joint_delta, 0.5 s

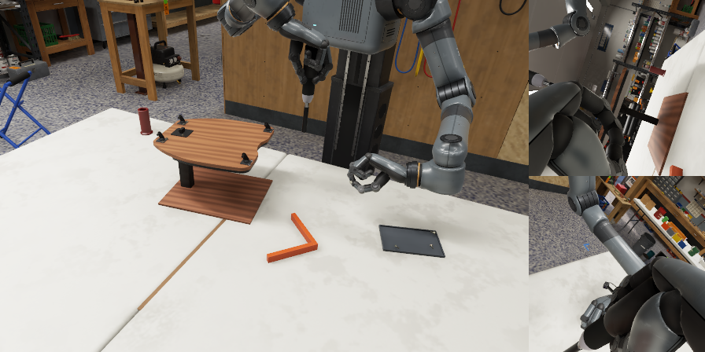R joints 71 12 -40 80 97 -92 -51, 484 160 1140, -5 8 -100, -60 80 9, 14, tips 6 32 121, 25 65 124, 6 59 123, -14 43 57. L joints -10 31 15 93 113 -83 -121, 453 292 885, 56 -54 -62, 16 81 -57, 0, tips 17 -40 107, 24 -52 109, 6 -44 66, -13 -42 59. Torso joints 740. Base. Camera 1197 638 1406, -64 -55 -54, -66 75 2

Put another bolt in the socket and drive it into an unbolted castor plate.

R501500501501500500501486t510531487i499483494m500489494r500499500 L533445492520585424407501t502497499i500503498m500500500r500500500 B500500500
